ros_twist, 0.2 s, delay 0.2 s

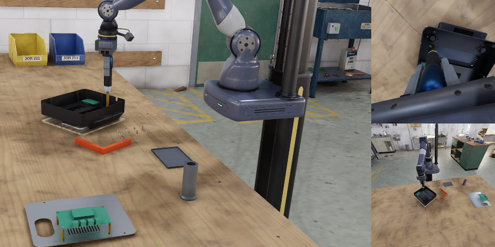R 526 -150 183, -1 2 -100, 44 90 1, 35. Base. Camera 1029 1664 664, -39 -86 -33, -92 39 8

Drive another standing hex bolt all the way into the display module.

twist: {linear: {x: 0.041, y: -0.073, z: -0.012}, angular: {x: 0.44, y: 0.25, z: 0.02}}
gripper: {position: 0.000}
cmd_vel: {linear: {x: 0.000, y: 0.000}, angular: {z: 0.00}}
